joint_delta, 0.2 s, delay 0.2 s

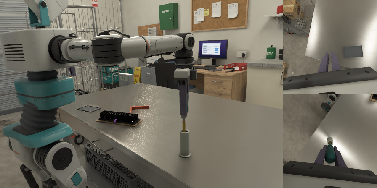R joints 91 112 -89 98 -90 91 -120, 241 -628 195, 0 0 -100, 96 27 0, 30. L joints 96 69 -89 118 -107 93 50, 471 369 251, 31 23 -92, 8 -97 -21, 12. Torso joints 384. Base. Camera -490 -983 472, 77 59 -25, 59 -80 -6

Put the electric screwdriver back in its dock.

R479496445495498424499470 L500501500500500500500500 B500500500
